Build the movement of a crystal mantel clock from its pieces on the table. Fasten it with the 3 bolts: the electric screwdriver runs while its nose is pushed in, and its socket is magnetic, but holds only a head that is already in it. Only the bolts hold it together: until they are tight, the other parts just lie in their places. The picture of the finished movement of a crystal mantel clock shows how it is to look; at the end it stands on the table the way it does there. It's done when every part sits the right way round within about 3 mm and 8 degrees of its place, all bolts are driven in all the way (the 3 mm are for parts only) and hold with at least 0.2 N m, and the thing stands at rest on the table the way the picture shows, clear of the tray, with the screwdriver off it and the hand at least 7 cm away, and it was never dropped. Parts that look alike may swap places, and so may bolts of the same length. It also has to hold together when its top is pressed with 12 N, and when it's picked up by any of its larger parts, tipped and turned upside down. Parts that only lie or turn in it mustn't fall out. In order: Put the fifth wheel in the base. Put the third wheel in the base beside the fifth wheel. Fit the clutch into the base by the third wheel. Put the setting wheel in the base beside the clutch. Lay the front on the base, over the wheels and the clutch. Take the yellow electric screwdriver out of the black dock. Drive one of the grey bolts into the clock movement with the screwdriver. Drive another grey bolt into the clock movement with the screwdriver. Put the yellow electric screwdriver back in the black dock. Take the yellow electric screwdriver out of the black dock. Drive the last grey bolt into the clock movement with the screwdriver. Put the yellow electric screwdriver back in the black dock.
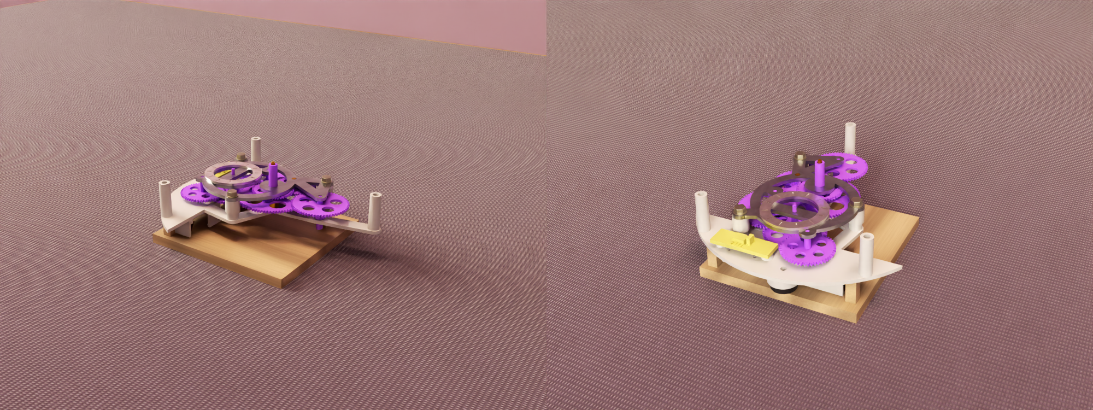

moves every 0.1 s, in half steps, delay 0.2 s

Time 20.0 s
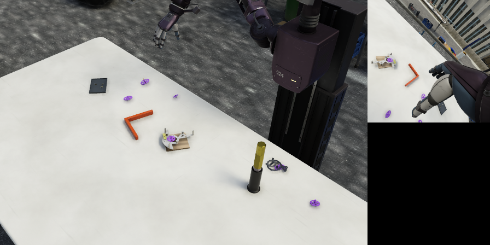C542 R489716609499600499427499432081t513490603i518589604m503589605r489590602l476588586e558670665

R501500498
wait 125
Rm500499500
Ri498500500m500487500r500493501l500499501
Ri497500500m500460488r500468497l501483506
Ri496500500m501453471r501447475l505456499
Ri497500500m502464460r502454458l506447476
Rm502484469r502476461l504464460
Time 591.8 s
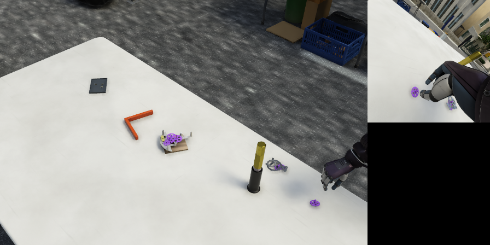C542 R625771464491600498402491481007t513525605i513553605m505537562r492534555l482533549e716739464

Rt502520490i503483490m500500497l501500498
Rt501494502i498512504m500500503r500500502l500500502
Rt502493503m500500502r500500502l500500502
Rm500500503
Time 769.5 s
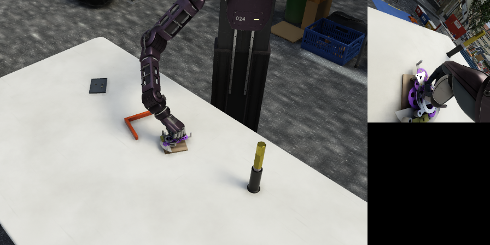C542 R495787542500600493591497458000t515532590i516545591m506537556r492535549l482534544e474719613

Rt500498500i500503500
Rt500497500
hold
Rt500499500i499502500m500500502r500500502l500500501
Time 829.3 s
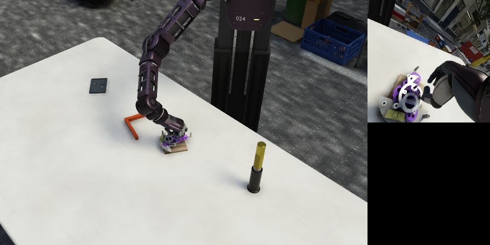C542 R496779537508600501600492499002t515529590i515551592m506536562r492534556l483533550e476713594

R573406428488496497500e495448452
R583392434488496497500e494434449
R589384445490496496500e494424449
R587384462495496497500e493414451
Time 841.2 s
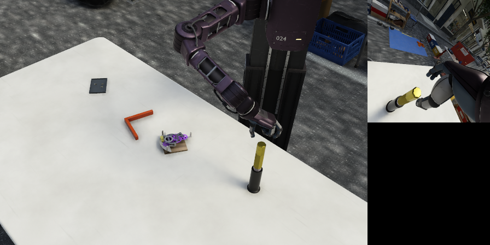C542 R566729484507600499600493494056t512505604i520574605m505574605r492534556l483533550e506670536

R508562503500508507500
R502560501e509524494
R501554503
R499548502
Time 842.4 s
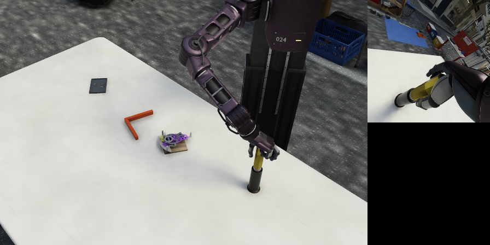C542 R567753484501600499599499486056t512505604i520574605m505574605r492534556l483533550e510681533

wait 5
R502500501
R501502503
R502504501
R502504501
R503504502t501499500
R503504502
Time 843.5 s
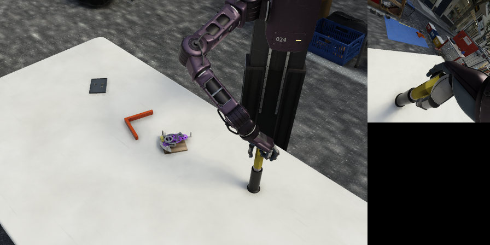C542 R567754484501600499599499486056t512505604i520574605m505574605r492534556l483533550e510681534

R503506502
R502506501
R502506501
R501508503500502500500t499500500
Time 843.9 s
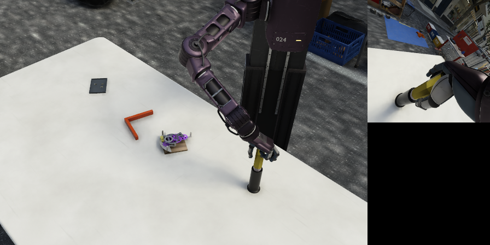C542 R568754484501600499599499486057t513504604i520574605m505574605r492534556l483533550e511681533

R502498501500500500500
Rt499501500
hold
R502500501
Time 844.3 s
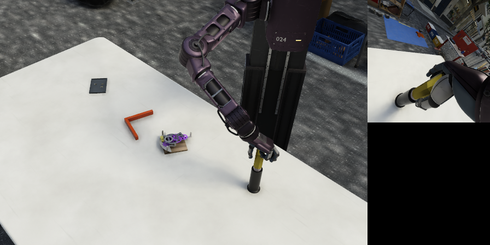C542 R568755484501600499599499485057t513504604i520574605m505574605r492534556l483533550e510682534

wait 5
Ri500495500m500495500
hold
Rm500495500
Ri500495500m500495500
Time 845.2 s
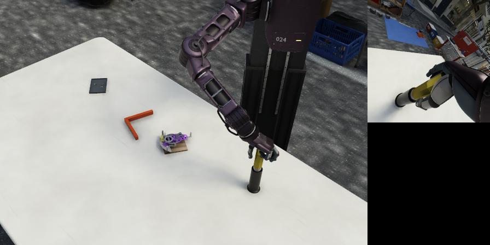C542 R567754484501600499599499486056t512505604i520573605m505573605r492534556l483533550e510682534

Ri500495500m500495500
Ri500495500m500495500
Ri500495500m500495500
Ri500495500m500495500
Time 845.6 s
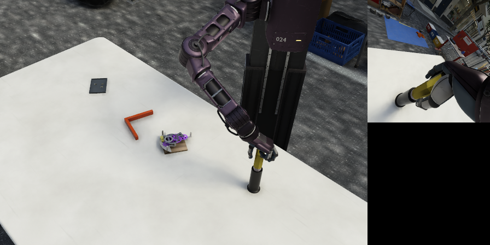C542 R567754484501600499599499486049t512505604i520566605m505566605r492534556l483533550e510682534

Ri500495500m500495500
Ri500495500m500495500
Ri500495500m500495500
Ri500495500m500495500
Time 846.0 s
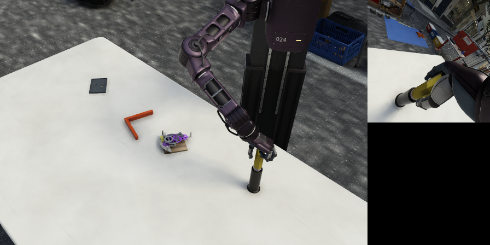C542 R567754484501600499599499486042t512505604i520560605m505560605r492534556l483533550e510682534

Ri500494500m500495500
Ri500494500m500495500
Ri500494500m500495500
Ri500494500m500495500
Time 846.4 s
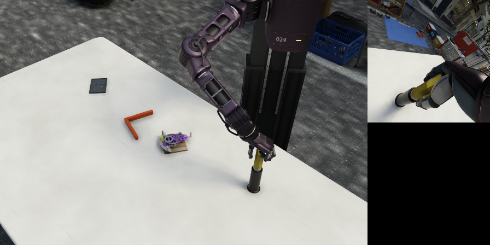C542 R567754484501600499599499486036t512505604i520554606m505554605r492534556l483533550e510682534

Rt500504500i500498499m500499499
R501500503t501511500i499496498m500497498r500500499
Rt501518499i499494497m500494497r500500497l500500498
Rt501518498i498491497m500491496
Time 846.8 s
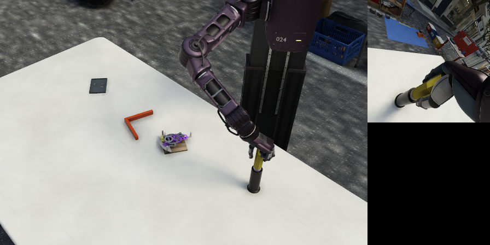C542 R568754484501600499599499486031t513507604i520550606m505551606r492534556l483533550e510682534

Rt500511498i498490496m500490495l500500498
Rt500514497i497485495m499485494r500500498l500500498
Rr500500498
Rm499486495r500500498l500500498
Rr500500498l500500498
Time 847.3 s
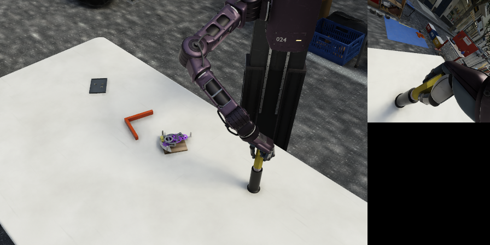C542 R568755484502600499599498486021t513515604i519548605m505550605r492534553l482533547e510682534

Ri498487495r500500498
Rt499515497r500500498l500500498
Rr500500498
Rr500500498
Rr500500498l500501499
hold
Rt498513498i499490496m500490495r500500498
Rt498512498m500490496l500501499
Rt498511498i498489496m500491496r500500498
Rt498510498i497490496
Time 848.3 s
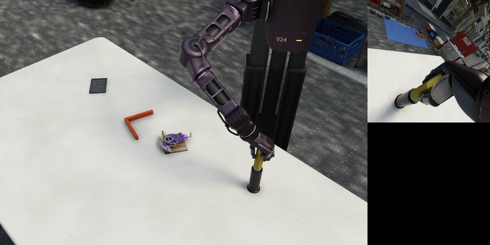C542 R568754484502600499599498486021t513515604i520547606m504549606r492535550l482534543e510682534

Rm500490495r500500498
hold
Rt498509499m500491496
Ri498490497r500501498
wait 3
Rm500490496
hold
hold
Rm499491496
hold
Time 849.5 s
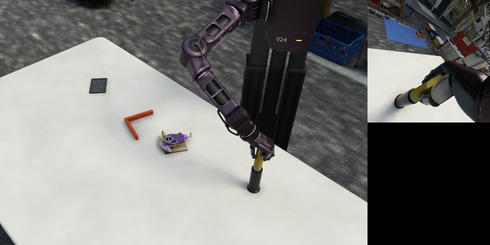C542 R568754484502600499599498486021t513514604i521547606m505549606r492536548l482535542e510682534

hold
Rm499490495
hold
hold
Rm499491496
hold
hold
Rm500490495
Rt499509499
hold
Rm499491496
hold
hold
hold
Rm499490496
hold
Ri497490496m499490495
hold
hold
Ri498490496
hold
hold
hold
hold
hold
hold
hold
hold
hold
hold
hold
hold
hold
hold
hold
Rt498509499
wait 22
Ri498489496
hold
hold
hold
Rm500489495
hold
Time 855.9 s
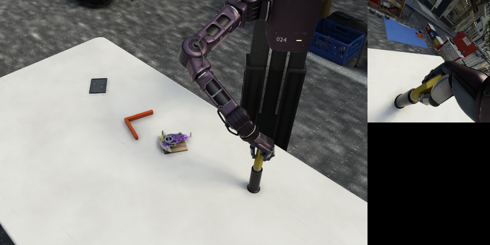C542 R568754484502600499599498486021t513514604i521547606m506549606r492536548l482535542e510682534

Rm499491496
hold
Rt499509499
Rm500489494
Rm500488494
Rm500489495
Rm499491496
hold
Rm499490495
Rm499489495
hold
hold
hold
Ri497489495
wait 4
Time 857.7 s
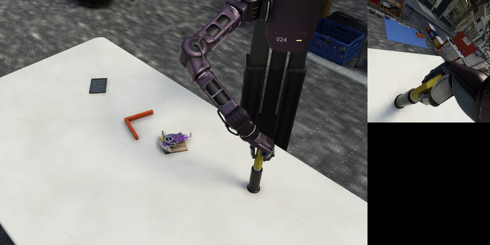C542 R568754484502600499599498486021t513514604i521547606m505549606r492536548l482535542e510682534

hold
hold
hold
hold
hold
Rt500509499
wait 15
R497490501
R497474501
R499456502
R500440504
R503426502t499510499
R503420499e489450503
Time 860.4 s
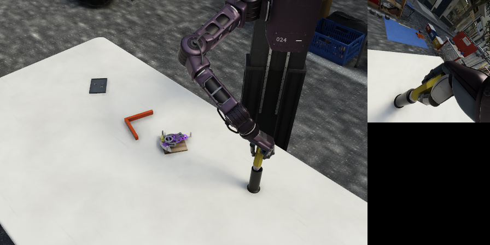C542 R567751484502600499599498486021t513514604i521546606m505548606r492536548l482535542e509680534

R503412499
R501406503
R499400502499502502500
R497408501e493450507
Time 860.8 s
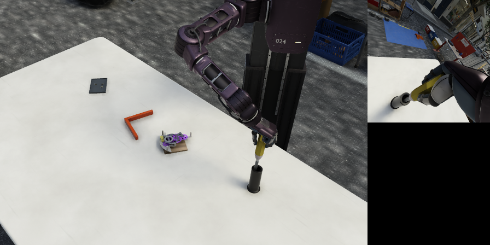C542 R568736484502600499599498486021t513513605i521546606m505548606r492536548l482535542e507672535

R491438488500512500500m500491495
R483480475501522498500t500512498
R475514465499530497500
R470524465497532498500m499492496
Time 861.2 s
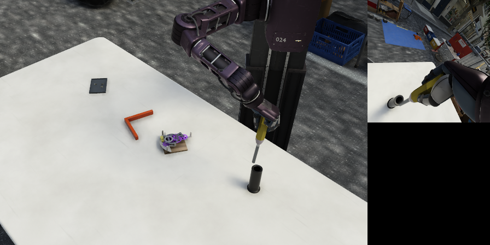C542 R566719483502600499598498483021t513512605i521545605m505547606r492536548l482535542e505663537

R470528465497532498500i497492497
R472526466499532497500
R472528466499532497500e500508500
R470530465497534498500
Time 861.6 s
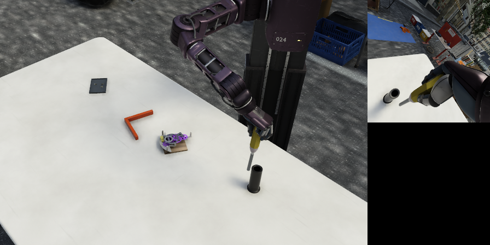C542 R560724476503600498593496462021t513512604i521545605m505547606r492536548l482535542e504665538

R470528465497532498500
R469528467497532498500
R472526469498530499500
R475524472498528499500
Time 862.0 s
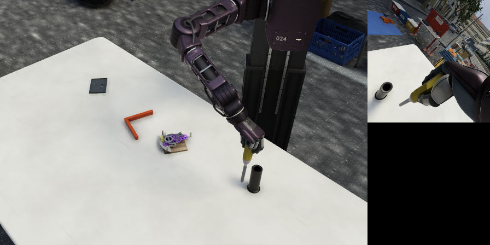C542 R554730469505600496582494443021t513512604i520545605m505547606r492536548l482535542e504667538

R480520478498522499500
R483514482498518499500
R491508488498512499500
hold
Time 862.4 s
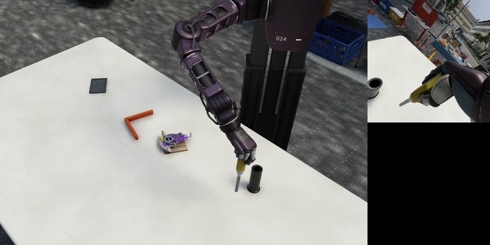C542 R548735463506600494569492428021t513512604i520545605m505547606r492536548l482535542e505670537

R502498501t499512499
hold
hold
hold
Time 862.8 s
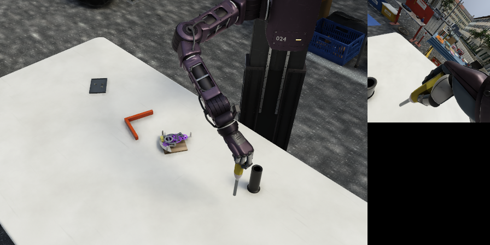C542 R547737461506600494565491425021t513512604i520545605m505547606r492536548l482535542e505670537

Rm500492495
hold
hold
Rt500513498m499492496
Ri498493497
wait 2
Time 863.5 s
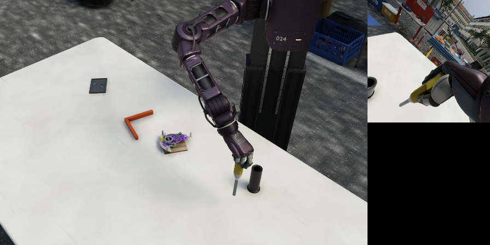C542 R547737461506600494566491425022t512512605i520545605m506547605r492536548l482535542e505670537

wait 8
Ri499493497
hold
hold
hold
hold
hold
Rm499491495
hold
Rt501512498
hold
hold
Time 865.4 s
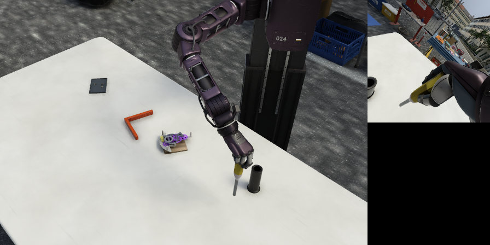C542 R547737461506600494566491425021t512512604i520545605m506547605r492536548l482535542e505670537

Rt500512499
hold
B498495494
B492485481
B485474466
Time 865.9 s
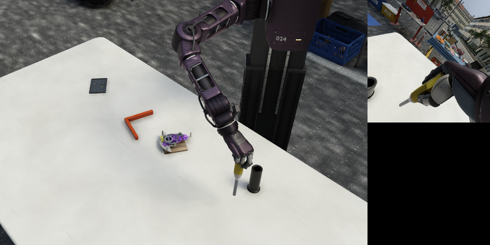C542 R547737461506600494565491425022t513512605i520545605m506547605r492536548l482535542e505670537

B479464453
B475455442
B472450436
B470448432
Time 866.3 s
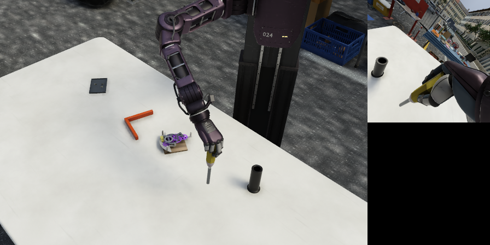C542 R520737477505600493557491418022t513512605i520545605m506547605r492536548l482535542e490670554

B470450433
B473454440
Ri499494498 B477460448
R507496497 B483470460
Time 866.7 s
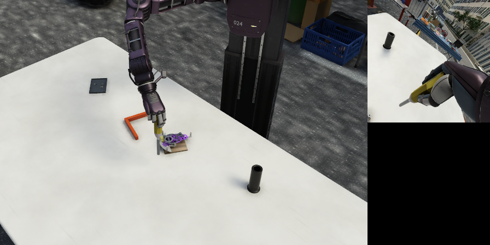C542 R476737513504600492539491408022t513512605i520545605m506547605r492536548l482535542e463670593

B489480473
B495491489
B499493492
B499485483
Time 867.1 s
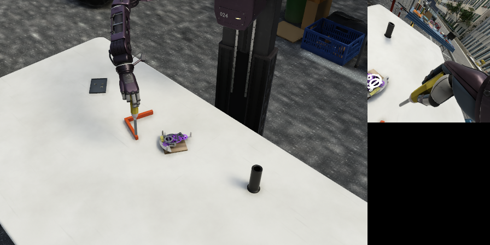C542 R457736536503600491529491405022t513512605i520545606m506547605r492536548l482535542e451670620

B498473470
B497462458
B496455449
B494449442
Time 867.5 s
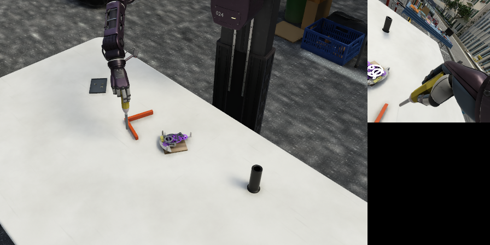C542 R445737546502600492523492403021t513512605i520545606m506547605r492536548l482535542e445670631

B494446439
B494446439
B494449442
B495454448
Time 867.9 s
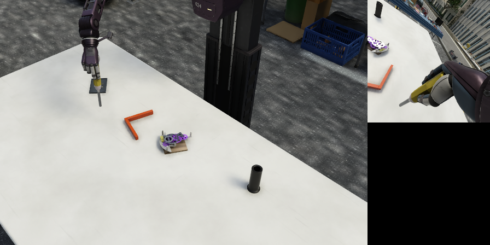C542 R413737584501600491506491401021t513512605i520545606m506547605r492536548l482535542e428670665

B496460455
B497470466
B499482479
hold
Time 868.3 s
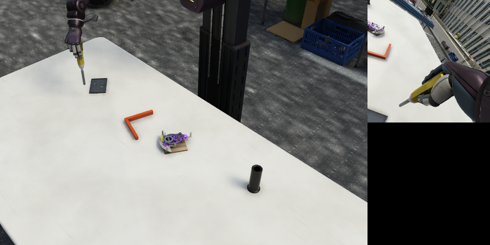C542 R391737621500600491491491401021t513512605i520545606m506547605r492536547l482535542e418670700

hold
hold
hold
hold
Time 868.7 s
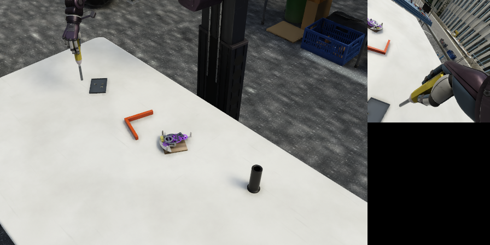C542 R389737625499600491488491401021t513512605i520545606m506547605r492536547l482535542e417670707

hold
hold
hold
hold
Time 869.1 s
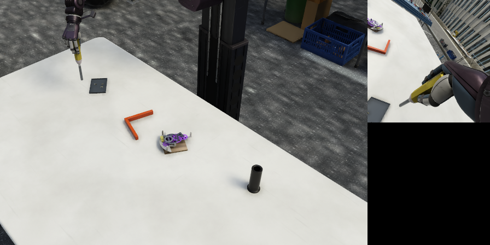C542 R388737626499600491488491401021t513512605i520545606m506547605r492536547l482535542e417670708

hold
hold
hold
hold
